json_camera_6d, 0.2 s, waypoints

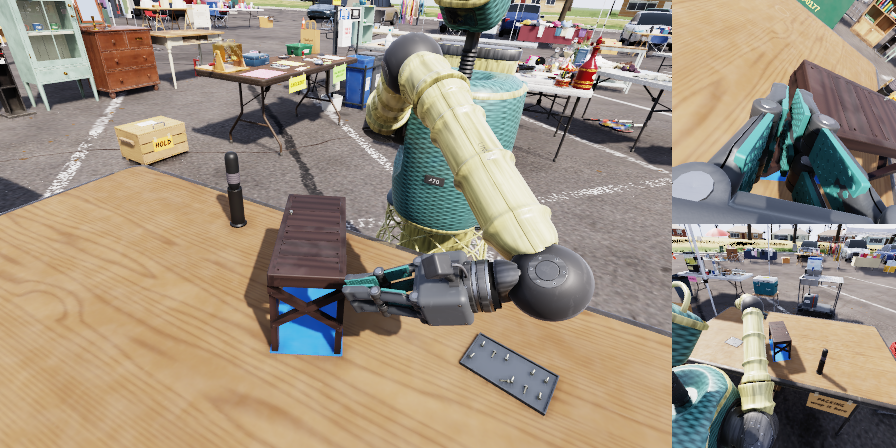R 36 98 514, -88 14 45, 23 -70 68, 6. Base. Camera 564, 5 -85 -53
{"arm": {"position": [0.036, 0.098, 0.514], "rotation": [-0.407, -0.702, -0.584, 0.231, -0.698, 0.678], "gripper": 0.006}, "base": [0.000, 0.000, 0.000]}

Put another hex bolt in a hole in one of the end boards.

{"arm": {"position": [-0.011, 0.070, 0.519], "rotation": [-0.195, -0.809, -0.555, 0.325, -0.587, 0.741], "gripper": 0.000}, "base": [0.000, 0.000, 0.000]}
